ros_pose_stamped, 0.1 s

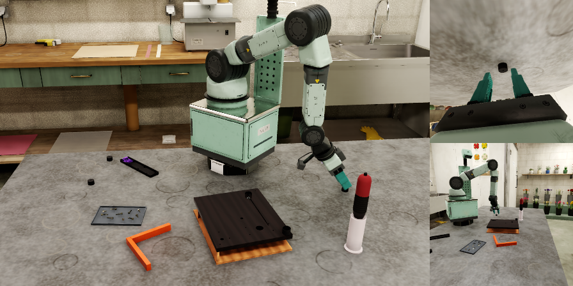R -66 410 41, -41 40 -82, -71 -71 1, 42. Camera 1141 840 712, -71 -58 -40, -63 78 0
pose: {position: {x: -0.0664, y: 0.4097, z: 0.0407}, orientation: {x: -0.882, y: 0.366, z: 0.276, w: 0.111}}
gripper: {position: 0.0422}

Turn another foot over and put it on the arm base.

pose: {position: {x: -0.0690, y: 0.4098, z: 0.0372}, orientation: {x: -0.882, y: 0.366, z: 0.276, w: 0.111}}
gripper: {position: 0.0322}
